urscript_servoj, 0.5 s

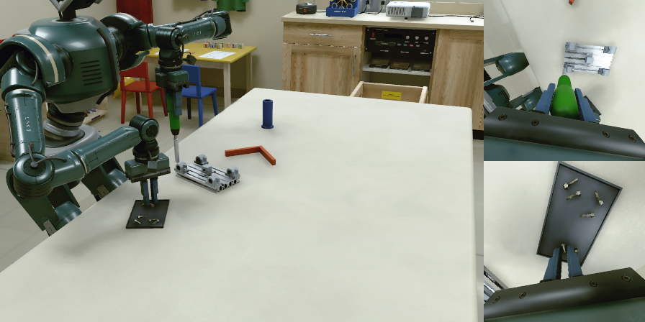R joints 40 41 -62 121 -125 100 104, 341 -149 20, 0 0 -100, -58 -81 0, 12. L joints 99 28 -88 124 100 -91 -23, 317 55 214, 0 0 -100, 87 -50 0, 36. Torso joints 355. Base. Camera 1052 -1245 682, -34 85 -39, 93 37 -1
servoj([0.6928, 0.7156, -1.0846, 2.1187, -2.1883, 1.7458, 1.8093]) # right
rq_move(227) # right
servoj([1.7323, 0.4801, -1.5393, 2.1604, 1.7445, -1.5806, -0.4073]) # left
rq_move(171) # left
set_torso([0.355])
set_base([0.000, 0.000, 0.0000])

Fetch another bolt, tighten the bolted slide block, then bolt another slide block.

servoj([0.6848, 0.7153, -1.0902, 2.1101, -2.2001, 1.7329, 1.8046]) # right
servoj([1.7262, 0.4840, -1.5415, 2.1643, 1.7362, -1.5746, -0.4079]) # left
rq_move(194) # left
